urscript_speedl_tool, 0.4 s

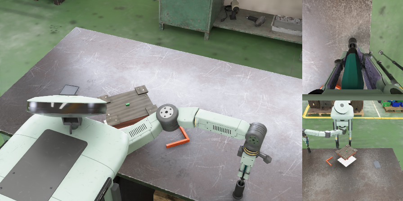R 389 1258 874, -1 100 0, -45 0 -89, 27. Base. Camera 1448, -1 69 73, 100 1 0

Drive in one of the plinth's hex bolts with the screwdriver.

speedl(in_tool([-0.025, -0.008, -0.120, -0.01, 0.00, -0.38]), a=5)
rq_move(254)
set_base([0.000, 0.000, 0.000])
